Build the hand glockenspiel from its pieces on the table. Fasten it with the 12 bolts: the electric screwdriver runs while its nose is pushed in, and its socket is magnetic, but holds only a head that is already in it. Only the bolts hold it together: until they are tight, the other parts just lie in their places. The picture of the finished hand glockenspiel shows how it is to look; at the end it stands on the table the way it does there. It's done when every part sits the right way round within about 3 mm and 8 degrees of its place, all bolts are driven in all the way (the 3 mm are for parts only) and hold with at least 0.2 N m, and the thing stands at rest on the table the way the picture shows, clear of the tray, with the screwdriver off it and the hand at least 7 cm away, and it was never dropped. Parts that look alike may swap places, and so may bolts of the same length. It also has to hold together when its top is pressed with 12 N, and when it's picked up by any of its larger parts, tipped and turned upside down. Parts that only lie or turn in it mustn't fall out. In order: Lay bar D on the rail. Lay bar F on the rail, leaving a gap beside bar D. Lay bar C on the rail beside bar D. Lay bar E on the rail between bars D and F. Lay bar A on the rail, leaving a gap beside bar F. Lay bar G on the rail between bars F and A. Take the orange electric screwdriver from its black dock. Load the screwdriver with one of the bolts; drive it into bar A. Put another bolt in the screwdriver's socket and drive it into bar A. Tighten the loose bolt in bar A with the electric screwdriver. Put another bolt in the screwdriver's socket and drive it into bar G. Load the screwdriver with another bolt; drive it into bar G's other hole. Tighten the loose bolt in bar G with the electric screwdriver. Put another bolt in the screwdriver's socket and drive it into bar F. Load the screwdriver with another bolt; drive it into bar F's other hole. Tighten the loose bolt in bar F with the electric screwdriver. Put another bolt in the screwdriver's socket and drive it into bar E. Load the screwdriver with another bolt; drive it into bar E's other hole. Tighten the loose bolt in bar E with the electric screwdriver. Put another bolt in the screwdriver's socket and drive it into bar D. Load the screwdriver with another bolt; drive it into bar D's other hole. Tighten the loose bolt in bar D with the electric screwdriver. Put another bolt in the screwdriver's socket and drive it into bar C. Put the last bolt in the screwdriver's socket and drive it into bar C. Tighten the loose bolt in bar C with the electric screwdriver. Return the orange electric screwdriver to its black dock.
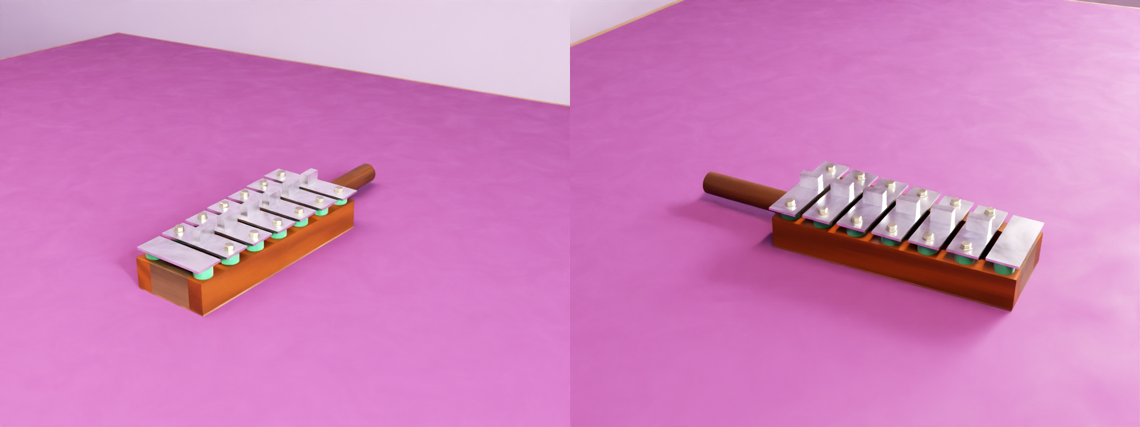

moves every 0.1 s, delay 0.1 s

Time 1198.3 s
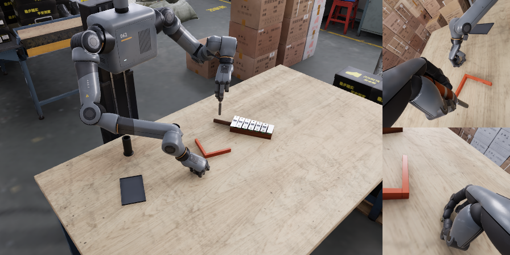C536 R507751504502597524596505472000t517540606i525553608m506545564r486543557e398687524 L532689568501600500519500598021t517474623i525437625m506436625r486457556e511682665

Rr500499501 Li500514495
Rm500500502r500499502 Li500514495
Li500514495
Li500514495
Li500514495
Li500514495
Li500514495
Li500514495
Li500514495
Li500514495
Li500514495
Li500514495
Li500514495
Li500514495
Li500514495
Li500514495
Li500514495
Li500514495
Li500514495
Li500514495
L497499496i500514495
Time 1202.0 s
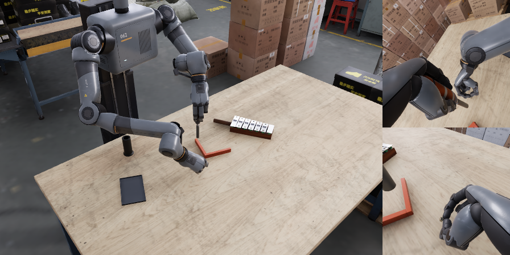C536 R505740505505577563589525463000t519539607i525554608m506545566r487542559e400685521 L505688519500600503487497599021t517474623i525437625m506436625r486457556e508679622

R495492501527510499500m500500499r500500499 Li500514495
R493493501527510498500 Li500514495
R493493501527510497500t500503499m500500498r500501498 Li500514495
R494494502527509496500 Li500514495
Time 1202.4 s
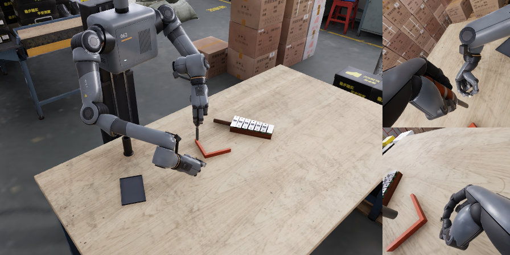C536 R503735507517545588584540463000t519540607i525553608m506545565r487542558e400686523 L505689519500600502486498599021t517474623i525437625m506436625r486457556e508680622

R494494503526509495500 Li500514495
R496494505524509494500t501501500i500497498m500500501r500500501 Li500514495
R497494507522509494500r500499501 Li500514495
R500493512517507495500m500500502r500499502 Li500514495
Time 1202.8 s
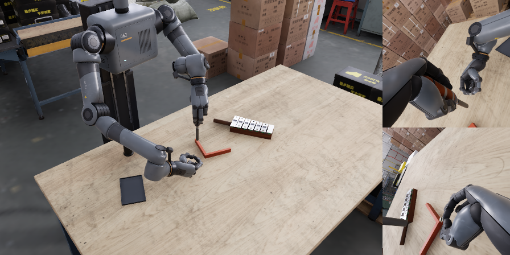C536 R502731509532508594583546468000t518540607i525553608m506545564r486543557e400689527 L505689519500600502486498599021t517474623i525437625m506436625r486457556e508680622

R503492517512505496500t501502499i500496497 Li500514495
R505492518507502497500t500503499m500500499r500500499 Li500514495
R506494515 Li500514495
R504497509500500500500 Li500514495
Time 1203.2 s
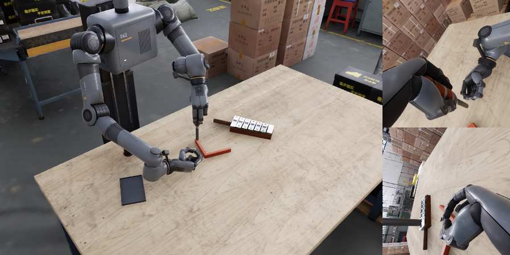C536 R503727515538491592583547471000t518540607i525553608m506545565r487542558e398693533 L505689519500600502486498599021t517474623i525437625m506436625r486457556e508680622

Li500514495
Rt501502499i500496498 Li500514495
Rm500500501r500500501 Li500514495
Li500514495
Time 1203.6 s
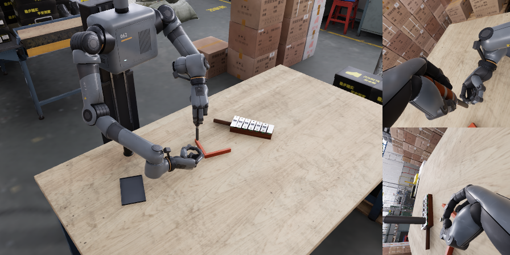C536 R504727517538491592583547470000t518540607i525553608m506545564r487542557e397693533 L505689519500600502486498599021t517474623i525437625m506436625r486457556e508680622

Rm500500502 Li500514495
Rr500500501 Li500514495
Li500514495
Li500514495
Li500514495
R500499501 Li500514495
Li500514495
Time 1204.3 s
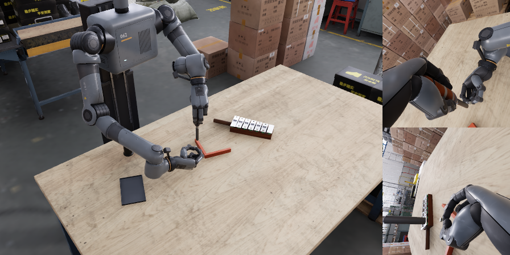C536 R504727517538491592583547470000t518539607i524553608m506545566r487542558e397693533 L505689519500600502486498599021t517474623i525437625m506436625r486457556e508680622

Li500514495
Li500514495
Li500514495
R500500500 Li500514495
Li500514495
Li500514495
Li500514495
Li500514495
Li500514495
Li500514495
Li500514495
Li500514495
Li500514495
Li500514495
Li500514495
Li500514495
Li500514495
Li500514495
Li500514495
Li500514495
Li500514495
Li500514495
Li500514495
Li500514495
Li500514495
Li500514495
Li500514495
Li500514495
Li500514495
Li500514495
Li500514495
Li500514495
Li500514495
Li500514495
Li500514495
Li500514495
Li500514495
Li500514495
Li500514495
Li500514495
Li500514495
Li500514495
Li500514495
Li500514495
Li500514495
L499500500i500514495
L498503497i500514495
